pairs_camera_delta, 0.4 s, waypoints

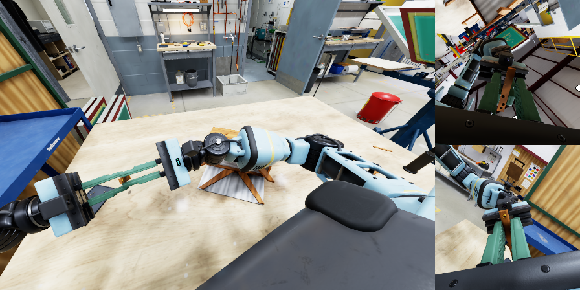R -191 72 311, -89 29 -36, -31 -95 0, 11. L -225 85 334, 87 -33 36, -35 -94 -2, 22. Base. Head -30 42. Camera 548, 0 -74 -67

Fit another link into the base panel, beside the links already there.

R: position x=+86 y=-46 z=+51 rotation rx=+0.9 ry=+15.9 rz=-15.6 grip=-3 | L: position x=-82 y=+41 z=-34 rotation rx=-13.1 ry=-15.8 rz=+17.1 | base forward=+0 left=+0 turn_left=+0.0
